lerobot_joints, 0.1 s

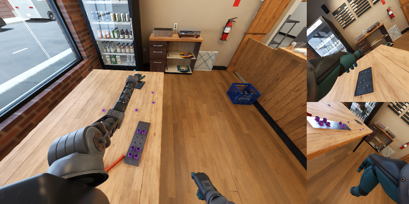R joints 77 27 -103 109 60 -41 16, 407 71 56, 4 -1 -100, 25 97 0, 33, tips 15 14 124, 15 80 125, 7 43 74, -10 40 66. L joints 11 44 50 58 6 -40 12, 362 948 109, 16 37 -92, -37 -84 -40, 0, tips 65 -96 80, 23 -81 105, 5 -84 111, -13 -79 106. Torso joints 306. Base. Head 70 45. Camera 188 76 712, 24 66 -71, 94 -35 0
{"right_j1.pos": 77.1, "right_j2.pos": 26.9, "right_j3.pos": -103.1, "right_j4.pos": 109.1, "right_j5.pos": 60.5, "right_j6.pos": -40.7, "right_j7.pos": 15.9, "right_grip.pos": 35, "right_thumb_x.pos": 14.7, "right_thumb_y.pos": 13.7, "right_thumb_z.pos": 124.2, "right_index_x.pos": 15.1, "right_index_y.pos": 80.4, "right_index_z.pos": 125.3, "right_middle_x.pos": 6.6, "right_middle_y.pos": 43.4, "right_middle_z.pos": 73.8, "right_ring_x.pos": -10.1, "right_ring_y.pos": 40.4, "right_ring_z.pos": 65.8, "left_j1.pos": 11.1, "left_j2.pos": 44.2, "left_j3.pos": 50.2, "left_j4.pos": 58.3, "left_j5.pos": 6.3, "left_j6.pos": -40.4, "left_j7.pos": 12.2, "left_grip.pos": 0, "left_thumb_x.pos": 64.6, "left_thumb_y.pos": -95.6, "left_thumb_z.pos": 80.0, "left_index_x.pos": 22.9, "left_index_y.pos": -80.5, "left_index_z.pos": 105.4, "left_middle_x.pos": 4.7, "left_middle_y.pos": -84.2, "left_middle_z.pos": 111.4, "left_ring_x.pos": -13.0, "left_ring_y.pos": -78.8, "left_ring_z.pos": 106.1, "t1.pos": 305.8, "forward.pos": 0.0, "left.pos": 0.0, "turn_left.pos": 0.0, "pan.pos": 69.8, "tilt.pos": 45.2}

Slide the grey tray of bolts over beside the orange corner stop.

{"right_j1.pos": 77.1, "right_j2.pos": 26.9, "right_j3.pos": -103.1, "right_j4.pos": 109.1, "right_j5.pos": 60.5, "right_j6.pos": -40.7, "right_j7.pos": 15.9, "right_grip.pos": 35, "right_thumb_x.pos": 14.9, "right_thumb_y.pos": 13.6, "right_thumb_z.pos": 124.2, "right_index_x.pos": 15.2, "right_index_y.pos": 79.8, "right_index_z.pos": 125.3, "right_middle_x.pos": 6.6, "right_middle_y.pos": 43.4, "right_middle_z.pos": 73.9, "right_ring_x.pos": -10.1, "right_ring_y.pos": 40.4, "right_ring_z.pos": 65.9, "left_j1.pos": 12.0, "left_j2.pos": 43.5, "left_j3.pos": 49.3, "left_j4.pos": 52.4, "left_j5.pos": 5.4, "left_j6.pos": -34.4, "left_j7.pos": 12.5, "left_grip.pos": 0, "left_thumb_x.pos": 63.9, "left_thumb_y.pos": -95.8, "left_thumb_z.pos": 79.5, "left_index_x.pos": 22.9, "left_index_y.pos": -80.5, "left_index_z.pos": 105.3, "left_middle_x.pos": 4.8, "left_middle_y.pos": -84.3, "left_middle_z.pos": 111.1, "left_ring_x.pos": -13.0, "left_ring_y.pos": -78.8, "left_ring_z.pos": 106.0, "t1.pos": 305.7, "forward.pos": 0.1, "left.pos": 0.0, "turn_left.pos": 0.0, "pan.pos": 69.7, "tilt.pos": 45.2}
